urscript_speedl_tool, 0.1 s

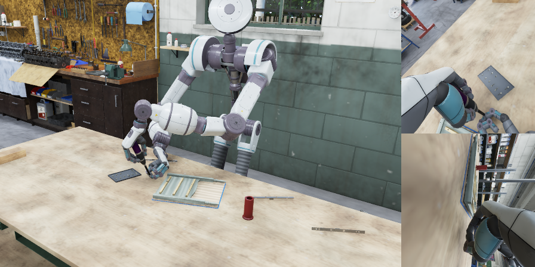R -238 828 1669, -57 55 -61, 68 -10 -73, 0, tips 24 50 133, 28 66 135, 9 55 83. L -283 697 1633, 33 90 28, 78 -43 45, 23, tips 21 -30 152, 34 -74 154, 9 -75 155. Base. Camera 1608, 1 33 94, 100 -3 0

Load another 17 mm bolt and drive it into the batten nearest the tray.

speedl(in_tool([-0.003, -0.002, -0.004, 0.00, 0.00, 0.00]), a=5) # right
rq_move(254) # right
set_thumb([-0.004, -0.004, 0.010]) # right
set_index([0.000, 0.000, 0.000]) # right
set_middle([0.000, 0.000, 0.000]) # right
speedl(in_tool([-0.006, -0.006, -0.044, -0.05, 0.05, -0.54]), a=5) # left
rq_move(237) # left
set_thumb([0.000, 0.000, 0.000]) # left
set_index([0.000, 0.000, 0.000]) # left
set_middle([0.000, 0.000, 0.000]) # left
set_base([0.000, 0.000, 0.00])
